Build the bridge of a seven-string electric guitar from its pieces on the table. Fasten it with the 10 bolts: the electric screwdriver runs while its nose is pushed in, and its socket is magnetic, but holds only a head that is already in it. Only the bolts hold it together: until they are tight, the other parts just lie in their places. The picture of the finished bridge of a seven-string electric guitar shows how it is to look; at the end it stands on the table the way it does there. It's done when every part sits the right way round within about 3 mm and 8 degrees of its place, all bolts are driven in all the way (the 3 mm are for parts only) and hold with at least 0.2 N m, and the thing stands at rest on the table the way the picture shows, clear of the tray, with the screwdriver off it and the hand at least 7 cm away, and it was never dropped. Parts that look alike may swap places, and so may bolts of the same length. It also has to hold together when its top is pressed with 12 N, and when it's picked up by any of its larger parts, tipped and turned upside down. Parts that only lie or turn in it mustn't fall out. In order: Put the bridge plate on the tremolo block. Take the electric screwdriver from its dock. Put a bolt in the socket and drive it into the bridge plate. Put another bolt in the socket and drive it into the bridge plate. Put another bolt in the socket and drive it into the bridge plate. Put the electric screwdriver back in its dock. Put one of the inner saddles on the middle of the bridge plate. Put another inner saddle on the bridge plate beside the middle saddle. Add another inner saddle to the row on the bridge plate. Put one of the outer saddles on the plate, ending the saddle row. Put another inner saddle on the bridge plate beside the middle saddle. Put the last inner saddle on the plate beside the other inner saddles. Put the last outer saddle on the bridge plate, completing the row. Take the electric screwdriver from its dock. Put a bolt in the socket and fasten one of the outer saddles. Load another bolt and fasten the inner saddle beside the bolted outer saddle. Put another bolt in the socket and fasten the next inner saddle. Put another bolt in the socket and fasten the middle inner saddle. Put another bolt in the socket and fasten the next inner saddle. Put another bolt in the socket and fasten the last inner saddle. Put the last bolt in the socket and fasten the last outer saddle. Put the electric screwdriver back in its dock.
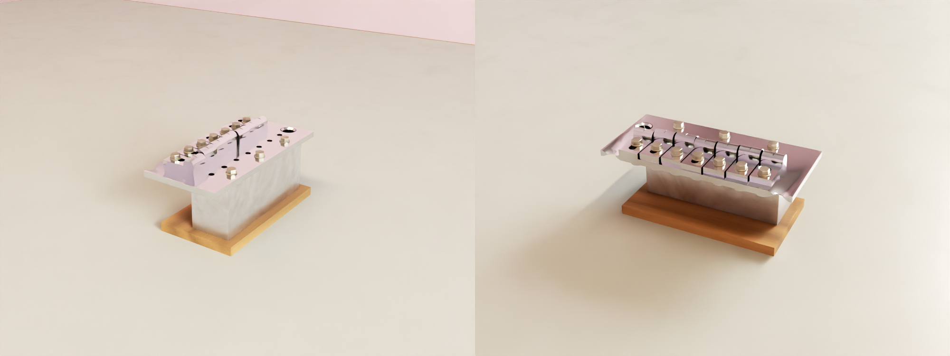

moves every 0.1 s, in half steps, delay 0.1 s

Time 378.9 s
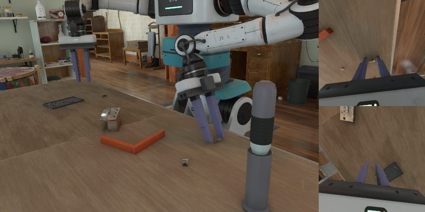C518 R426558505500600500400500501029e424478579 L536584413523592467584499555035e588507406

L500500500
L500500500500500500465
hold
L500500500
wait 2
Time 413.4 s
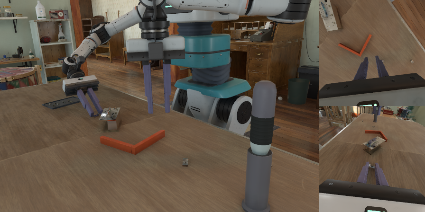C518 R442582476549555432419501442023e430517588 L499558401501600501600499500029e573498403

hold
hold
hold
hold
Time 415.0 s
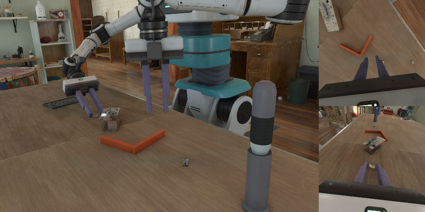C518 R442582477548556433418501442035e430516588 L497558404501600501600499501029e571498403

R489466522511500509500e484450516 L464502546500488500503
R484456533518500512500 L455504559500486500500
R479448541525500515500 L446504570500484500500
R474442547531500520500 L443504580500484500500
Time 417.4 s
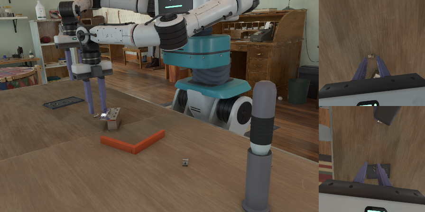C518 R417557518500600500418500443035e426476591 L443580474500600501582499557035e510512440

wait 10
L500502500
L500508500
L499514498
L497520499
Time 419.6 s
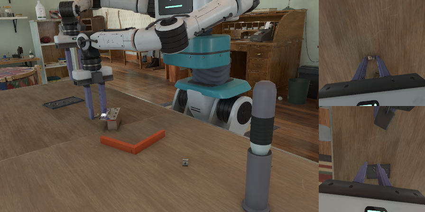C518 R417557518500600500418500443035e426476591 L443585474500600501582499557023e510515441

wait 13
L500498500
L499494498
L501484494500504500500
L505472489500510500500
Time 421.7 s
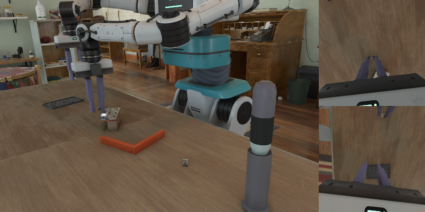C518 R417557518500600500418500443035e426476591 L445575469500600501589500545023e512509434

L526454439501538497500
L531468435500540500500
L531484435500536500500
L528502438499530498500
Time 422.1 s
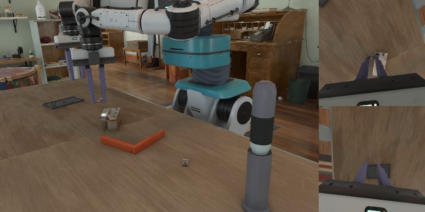C518 R417557518500600500418500443035e426476591 L450566458500600501598500521023e518505426

L521512449499524498500e530494473
L516518463500520500500
L509516477500512500500
L505514489499506498500
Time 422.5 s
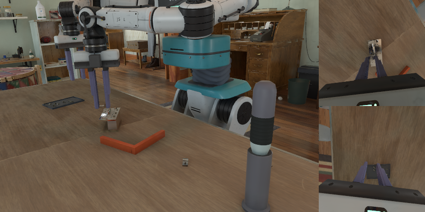C518 R417557518500600500418500443035e426476591 L455568446500600501600500500023e525505420

L501510497
L500504500500500500500
hold
hold
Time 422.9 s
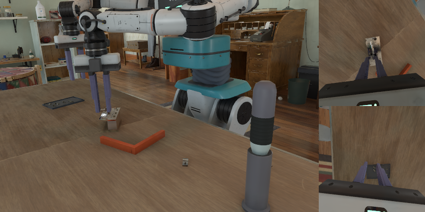C518 R417557518500600500418500443035e426476591 L455570445501600501600499499023e525505420

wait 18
L500502500
L500504500
L503508501498500501500
L503514501497498502500
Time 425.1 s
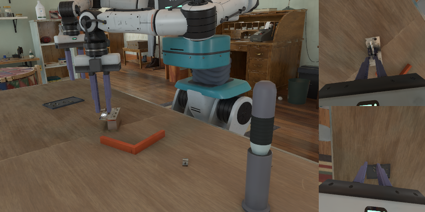C518 R417557518500600500418500443035e426476591 L455571445501600501600499499023e526506420

L500514500
L500510500
L500508500
L500506500
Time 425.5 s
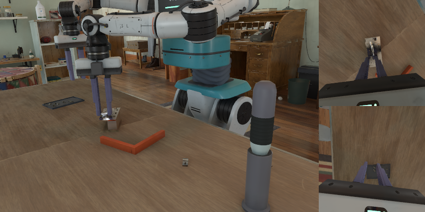C518 R417557518500600500418500443035e426476591 L455573445500600499600500500023e526507420

L502504499
L501502502
L503502501
hold
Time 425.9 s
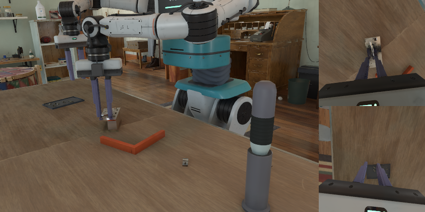C518 R417557518500600500418500443035e426476591 L455574445500600499600500500023e526507420

L501504502500500500500
hold
hold
hold
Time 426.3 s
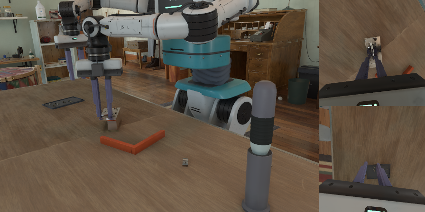C518 R417557518500600500418500443035e426476591 L455574445500600499600500500023e526507420

hold
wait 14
L501502502500500500514
L501502502500500500506
hold
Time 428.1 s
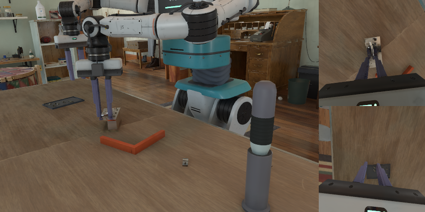C518 R417557518500600500418500443035e426476591 L455574445500600499600500500025e526507420

L503502501
hold
L502502499
L502500499
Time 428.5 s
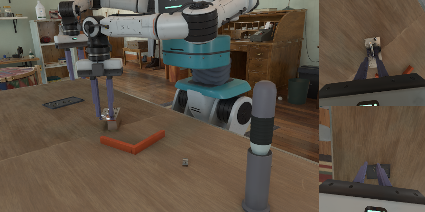C518 R417557518500600500418500443035e426476591 L456574445500600499600500500029e526507420

L502496499
L500490500
L497482499
L497476499
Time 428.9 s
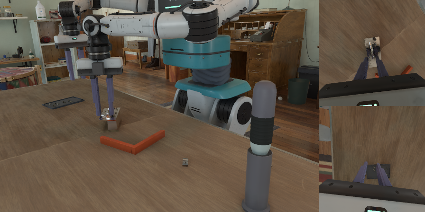C518 R417557518500600500418500443035e426476591 L456573445500600499600500500029e527507419

L499478498
L500484500
L500492500
hold
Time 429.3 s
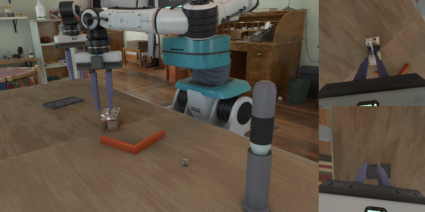C518 R417557518500600500418500443035e426476591 L456568445499600499600501500029e526505419

hold
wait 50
L502496499
L503492498500502500504
L513488494500504500500
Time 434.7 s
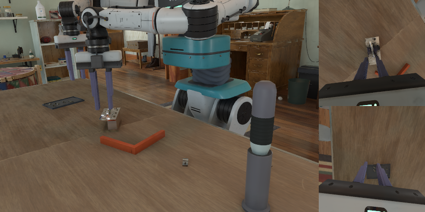C518 R417557518500600500418500443035e426476591 L456568445500600499600500500029e526505419

L525484488500506500500
L541482475500510500500
L556482465502514499500
L571486455502518499500e572488461
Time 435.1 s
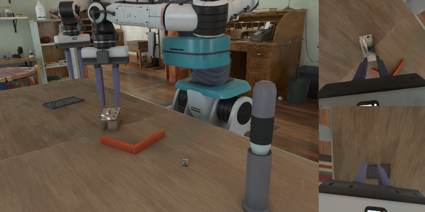C518 R417557518500600500418500443035e426476591 L464564440499600499600501492033e535504413

L582492447501522497500
L587498443501522497500
L587502443502522499500
L587504443500522500500
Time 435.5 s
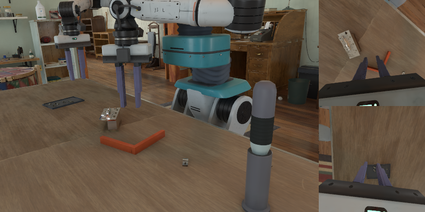C518 R417558518500600500418500443035e426476590 L483563427499600500597501475033e555502405

L588504445499522498504
L591504446501522497500
L590500444501522497500
L591500446501520497500
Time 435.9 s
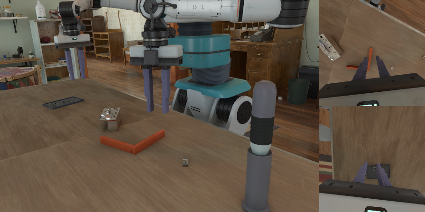C518 R417557518500600500418500443035e426476591 L503563415500600500591500459033e578499403

L591500448501520497505
L587500446499522498500
L586500442499522498497
L588500441502522499500
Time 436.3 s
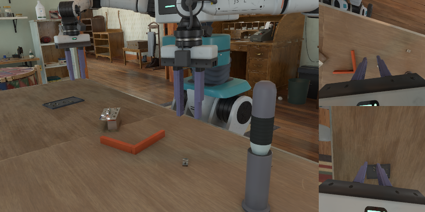C518 R417557518500600500418500443035e426476591 L520563405500600499584500446038e593495406

L589500442502522499500
L588504448499522498500
L583512451499522498500
L577522453502522499500
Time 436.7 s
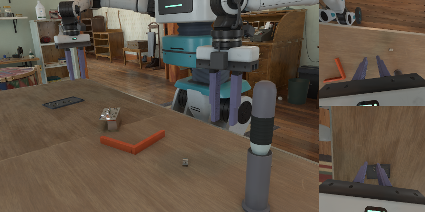C518 R417557518500600500418500443035e426476591 L539564393500600500574500433035e610489412

L571532455500522500500
L561542459499520498500e523496516
L550548466499518498500
L538546474499514498500
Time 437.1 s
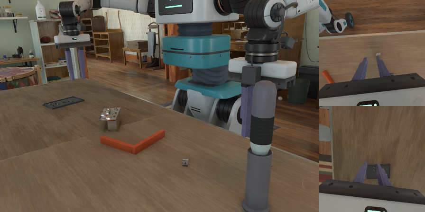C518 R417558518500600500418500443035e426476591 L554572383501600501563500422035e618486417

L526540482499510498500
L515530490
L507518496500502500500
L503508498
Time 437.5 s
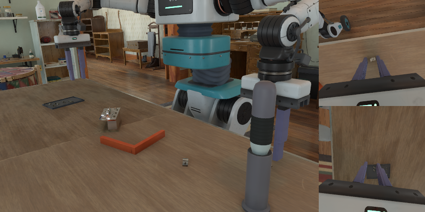C518 R417557518500600500418500443035e426476591 L559580380502600501558500418035e618486418

hold
hold
hold
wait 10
L500506500
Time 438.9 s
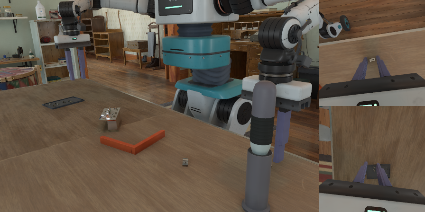C518 R417557518500600500418500443035e426476591 L559580380501600501558500418035e618486418

L502512499
L502518499
L500520500498500501500
L501518502
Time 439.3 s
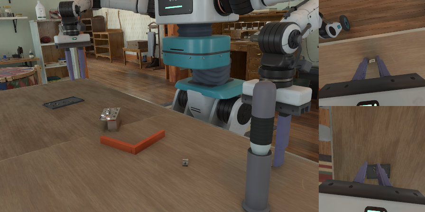C518 R417557518500600500418500443035e426476591 L559583380501600501558500418035e617487417

L501510502
L500504500
L500502500500500500465
hold
hold
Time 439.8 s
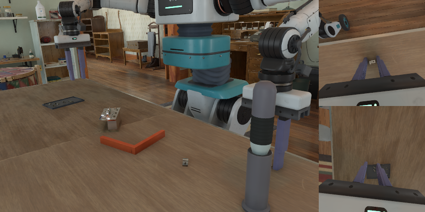C518 R417557518500600500418500443035e426476591 L559585380501600500558499418035e617487417

hold
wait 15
L500500500
L499494498500502500500
L492482503500508500500
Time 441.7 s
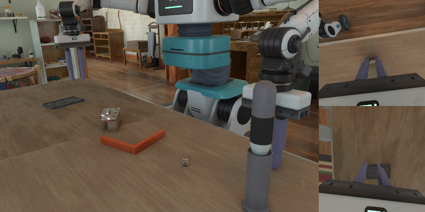C518 R417557518500600500418500443035e426476591 L559585380501600500557499418023e617487417

L484468508500514500500
L472452516500522500500
L465438524500530500500
L452438533502538499500
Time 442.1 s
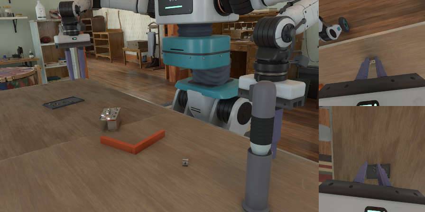C518 R417557518500600500418500443035e426476591 L555576382501600499546499411023e618486418

L436446538502546499500
L425458543502550499500
L420470547500550500500e454516471
L417482549500550500500
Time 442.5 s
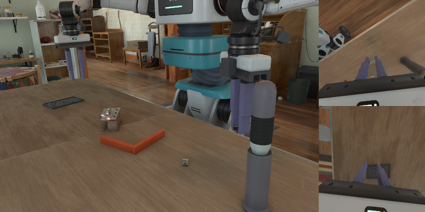C518 R417557518500600500418500443035e426476591 L543566390501600500517499401023e613489414

L412490548501550502500e433520468
L412496552500552500500
L416498557500552500500e423520472
L414498558501550502500
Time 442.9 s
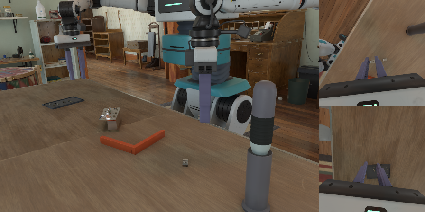C518 R417558518500600500418500443035e426476590 L521563403501600499473499404023e594494406

L410496556501550502500
L407498556501550502500
L406502554498550501500
L405504552498550501500
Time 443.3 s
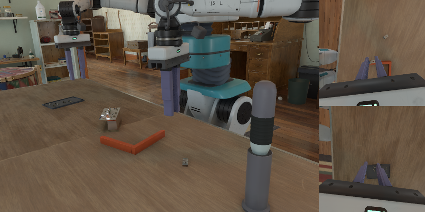C518 R417557518500600500418500443035e426476591 L504563413501600499443500418023e579498403

L407504551500550500500
L407502551501550502500e401504514
Re501494497 L409500554499550503500
L410500556499550503500
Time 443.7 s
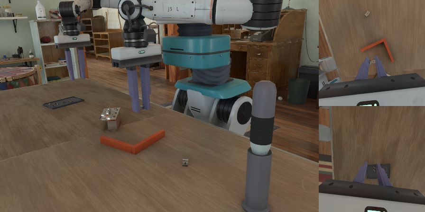C518 R417558518500600500418500443035e426476591 L483564425501600499416500446023e555500405

L412504555501550502500
L421512551501546502500
L433516543499540503500
L449520532499532503500
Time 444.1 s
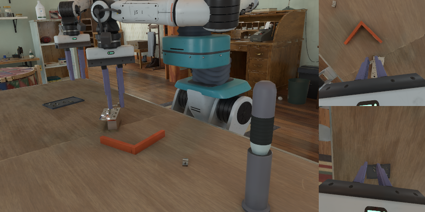C518 R417558518500600500418500443035e426475590 L465565437501600500402501481023e535501412

L465522519499524503500
L480520509499514503500
L491516504500506500500
L497510499500502500500
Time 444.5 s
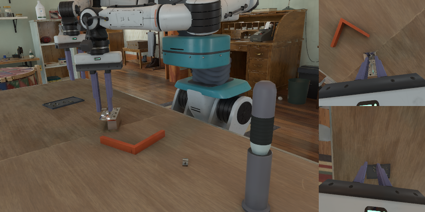C518 R417557518500600500418500443035e426475590 L456569442499600499400499500023e528503418

hold
hold
hold
hold
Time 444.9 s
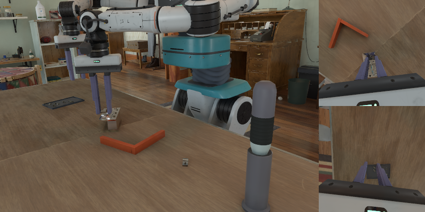C518 R417557518500600500418500443035e426475590 L456570442499600499400499501023e527503418

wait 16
L500502500
L500506500
L500512500500502500500
L499514498
L499512498
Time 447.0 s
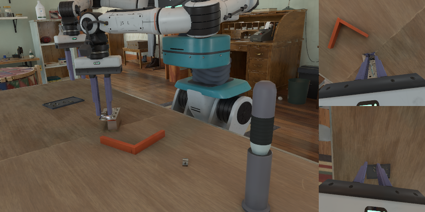C518 R417557518500600500418500443035e426475590 L456572442499600499400499502023e527504418

L499516498
L499516498
L498514501
L498514501
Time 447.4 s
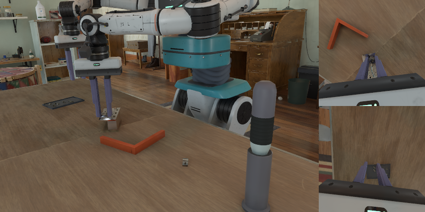C518 R417557518500600500418500443035e426475590 L456573441499600499400499502023e527504418

hold
hold
R500500500
hold
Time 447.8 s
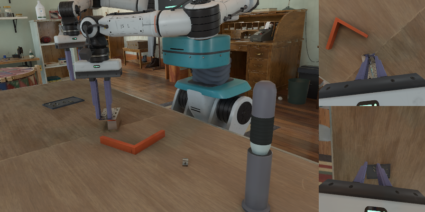C518 R417557518500600500418500443035e426475590 L456574442499600499400499501023e527505418

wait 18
L500504500502500499514
L501502502502500499506
L501502502500500500500
hold
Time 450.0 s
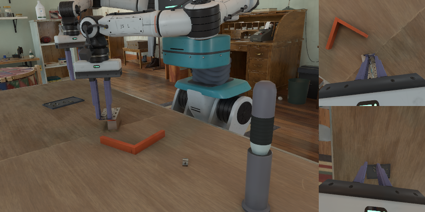C518 R417557518500600500418500443035e426475590 L456574442499600500400499501023e527505418

hold
L500502500
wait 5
L500498500
L500494500
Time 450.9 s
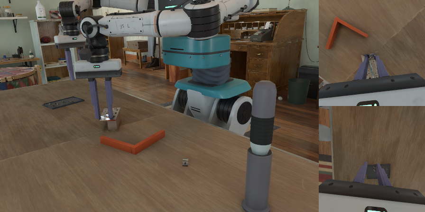C518 R417557518500600500418500443035e426475590 L455574442499600500400499501029e527505418

L500484500
L500476500
L498476501
L498482501
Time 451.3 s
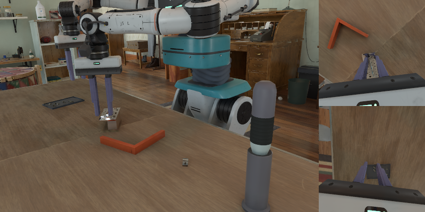C518 R417557518500600500418500443035e426475590 L456570442499600500400499501029e527503418

L500490500
hold
hold
hold
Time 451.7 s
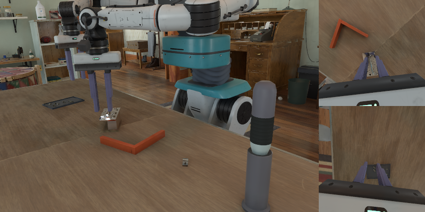C518 R417557518500600500418500443035e426475590 L456569442499600500400499501029e527503418

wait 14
L501496497
L504490495500498500505
L512484489500492500500
L521482481500484500503
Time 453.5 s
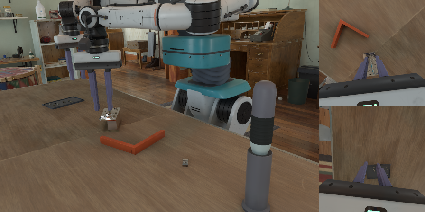C518 R417558518500600500418500443035e426475590 L456567441499600500400499500029e528502418

L532482469500476500500e533486478
L543482456500470500500
L555488446502464499500
L565498439502458499500
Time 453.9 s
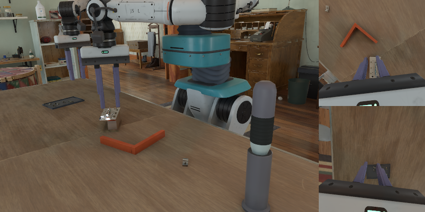C518 R417558518500600500418500443035e426475590 L466563432499600500403499477032e539500411

L571500433499456498500
L572500432499456498503
L572498432502456499500
L572498432502456499500
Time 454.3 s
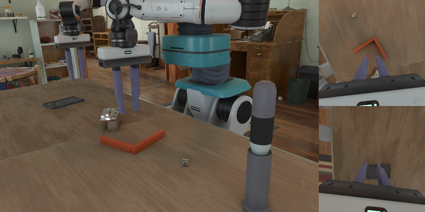C518 R417558518500600500418500443035e426475590 L482563417499600499416499445032e556500405

L569496431501456497500
L566498434501456497500e565486492
L565506432499454498500
L565514432499454498500
